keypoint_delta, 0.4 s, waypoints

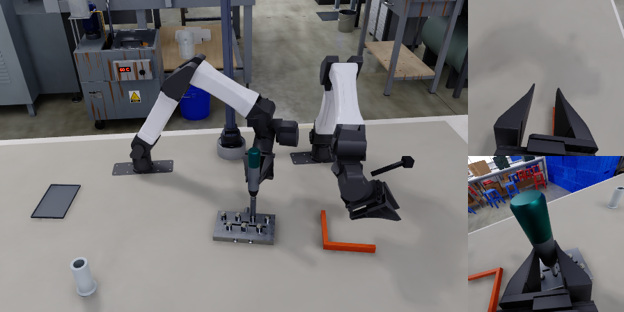R 41 677 850, -21 37 -90, -97 0 23, 30. L 400 740 790, 59 79 -14, -23 0 -97, 40. Camera 847, -1 58 81, 100 1 0

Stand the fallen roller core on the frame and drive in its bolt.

R502501499490500503509499499 L500500500501500504499500496
